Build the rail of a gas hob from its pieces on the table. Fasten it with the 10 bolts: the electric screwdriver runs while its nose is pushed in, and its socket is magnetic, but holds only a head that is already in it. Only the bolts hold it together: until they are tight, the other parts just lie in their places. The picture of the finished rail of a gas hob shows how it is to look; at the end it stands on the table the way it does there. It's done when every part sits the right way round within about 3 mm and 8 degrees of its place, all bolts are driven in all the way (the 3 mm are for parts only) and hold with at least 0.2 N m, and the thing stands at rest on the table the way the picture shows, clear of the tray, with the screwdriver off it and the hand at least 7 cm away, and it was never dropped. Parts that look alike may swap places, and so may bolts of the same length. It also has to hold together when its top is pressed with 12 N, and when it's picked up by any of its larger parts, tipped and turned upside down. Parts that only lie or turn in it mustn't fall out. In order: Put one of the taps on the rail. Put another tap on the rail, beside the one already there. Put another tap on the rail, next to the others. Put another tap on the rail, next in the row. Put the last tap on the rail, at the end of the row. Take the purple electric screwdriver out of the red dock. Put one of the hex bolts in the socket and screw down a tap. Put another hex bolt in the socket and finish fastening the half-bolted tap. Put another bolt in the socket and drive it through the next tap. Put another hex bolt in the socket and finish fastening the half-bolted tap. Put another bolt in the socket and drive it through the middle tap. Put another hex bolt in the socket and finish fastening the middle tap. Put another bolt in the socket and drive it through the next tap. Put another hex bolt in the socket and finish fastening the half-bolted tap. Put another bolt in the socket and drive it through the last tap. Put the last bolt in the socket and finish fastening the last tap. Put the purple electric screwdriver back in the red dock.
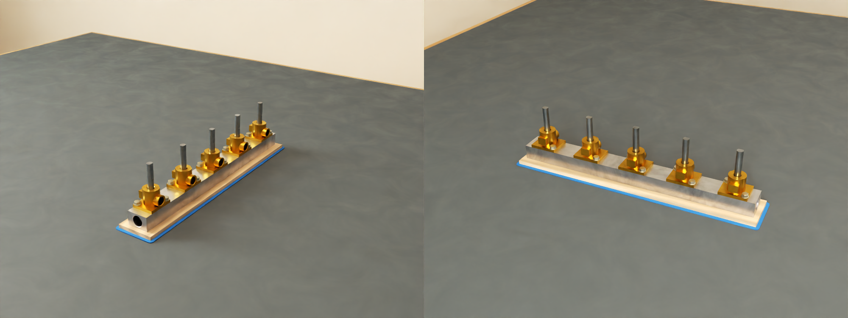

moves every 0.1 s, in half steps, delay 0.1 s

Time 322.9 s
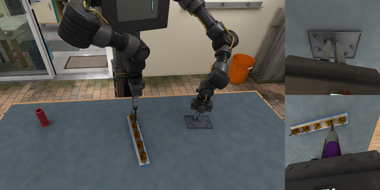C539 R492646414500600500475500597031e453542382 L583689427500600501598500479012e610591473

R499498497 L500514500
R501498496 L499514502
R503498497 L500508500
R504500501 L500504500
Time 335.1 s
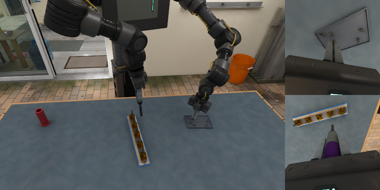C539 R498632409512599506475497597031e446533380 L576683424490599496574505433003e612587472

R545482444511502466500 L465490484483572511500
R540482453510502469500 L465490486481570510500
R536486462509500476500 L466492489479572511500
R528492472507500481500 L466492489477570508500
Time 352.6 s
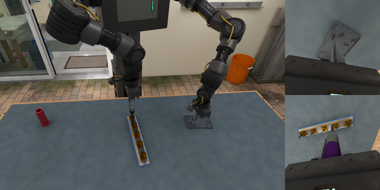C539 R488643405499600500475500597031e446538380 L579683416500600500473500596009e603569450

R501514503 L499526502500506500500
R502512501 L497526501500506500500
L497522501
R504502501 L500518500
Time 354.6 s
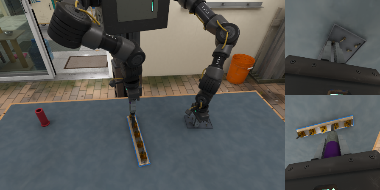C539 R489646406500600500476500597031e447541380 L578691416500600500476500597009e599575450

R498498495
R504498495
hold
R501500503
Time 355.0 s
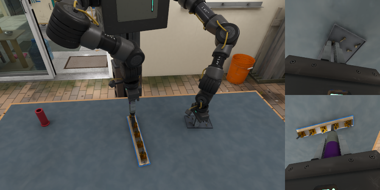C539 R489646405500600501475499597031e446541380 L578691416500600500476500597009e599575450

hold
hold
hold
hold
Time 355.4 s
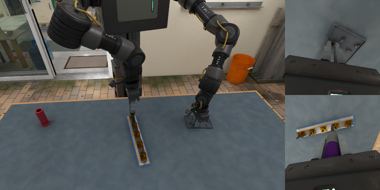C539 R489647406500600500475500597031e446541380 L578691416500600500476500597009e599575450

hold
hold
hold
hold
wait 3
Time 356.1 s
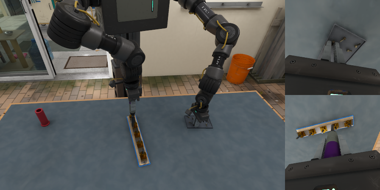C539 R489647406500600500475500597031e446541380 L578691416500600500476500597009e599575450

hold
L500502500500500500491
R500504500
R500508500
R498510499e504504501
R497510501
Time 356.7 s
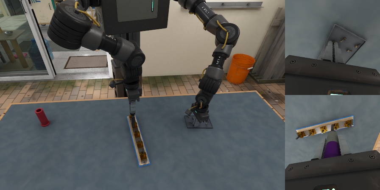C539 R489648406500600501475499597031e446542380 L578691416500600500476500597003e599575450

R499510502
R499514502
R500516500
R498516499
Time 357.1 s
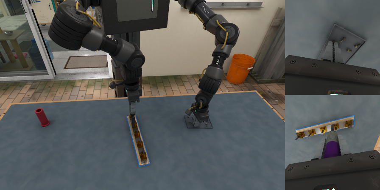C539 R489649406500600500475500597031e447542380 L578691416500600500476500597003e599575450

hold
R497514501
hold
hold
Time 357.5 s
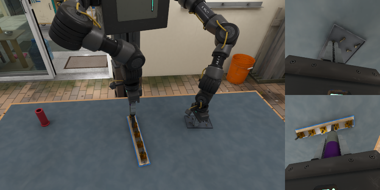C539 R489649406500600500475500597031e447543380 L578691416500600500476500597003e599575450

hold
hold
hold
hold
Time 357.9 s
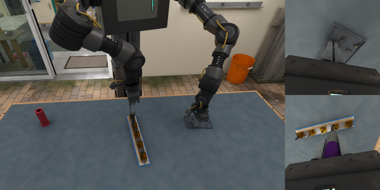C539 R489649406500600500475500597031e447543380 L578691416500600500476500597003e599575450

hold
hold
hold
hold
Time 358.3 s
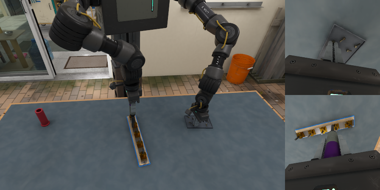C539 R489650406500600500475500597031e447543381 L578691416500600500476500597003e599575450

hold
hold
hold
hold
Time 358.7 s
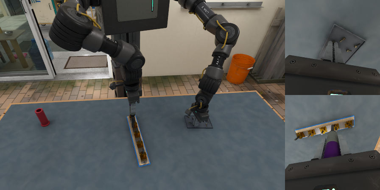C539 R489650406500600500475500597031e447543381 L578691416500600500476500597003e599575450

hold
hold
hold
hold
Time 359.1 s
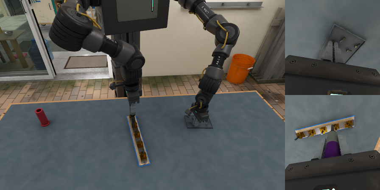C539 R489650406500600500475500597031e447543381 L578691416500600500476500597003e599575450

hold
hold
hold
hold
